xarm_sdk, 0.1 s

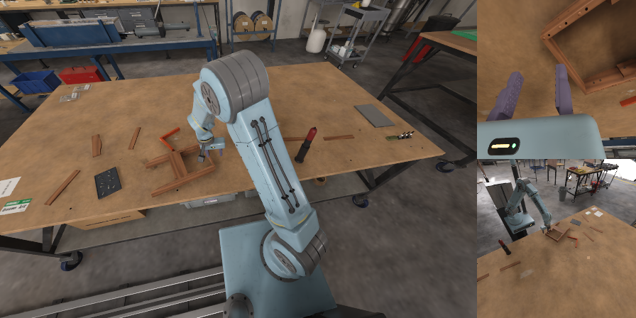R 493 212 106, 0 0 -100, 7 100 0, 48. Base. Camera 13 170 675, 60 -12 -79, -20 -98 0
arm.set_servo_cartesian([493.1, 211.8, 105.6, 179.9, 0.0, 175.9])
arm.set_gripper_position(562)
base.move(0.0, 0.0, 0.0)

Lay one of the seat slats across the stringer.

arm.set_servo_cartesian([510.3, 161.3, 103.7, 179.9, 0.0, 164.3])
